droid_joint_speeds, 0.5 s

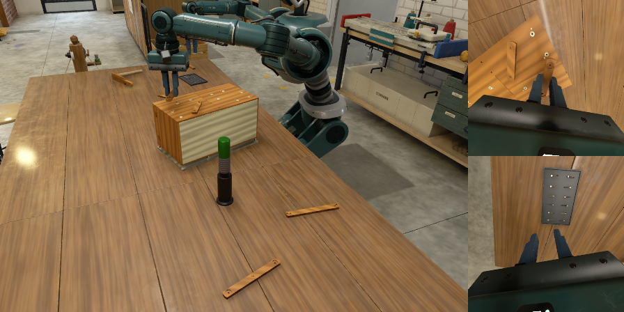R joints 111 68 -105 94 -82 94 -108, 455 -396 890, 0 0 -100, 73 69 0, 31. L joints 125 50 -118 72 -70 97 95, 516 383 977, 0 0 -100, 98 -22 0, 15. Torso joints 255. Base. Camera 436 1397 1373, -9 -84 -53, -99 11 0

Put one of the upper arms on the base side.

[-0.26, 0.10, -0.04, -0.54, -0.10, -0.22, -0.24, 0.71, -0.04, 0.10, -0.02, 0.12, -0.05, -0.08, 0.01, 1.00, 0.000, 0.000, 0.000, 0.000]
